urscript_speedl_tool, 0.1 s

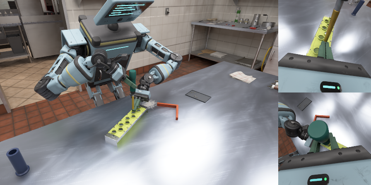R -29 379 748, 71 69 11, 16 0 -99, 29. L -27 537 759, -35 46 -82, -92 0 40, 1. Base. Camera 601, 0 49 87, 100 0 0

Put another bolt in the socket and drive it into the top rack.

speedl(in_tool([0.002, -0.001, 0.002, 0.46, -0.01, -0.44]), a=5) # right
rq_move(255) # right
speedl(in_tool([0.000, 0.000, 0.000, 0.00, 0.00, 0.00]), a=5) # left
rq_move(255) # left
set_base([0.000, 0.000, 0.00])
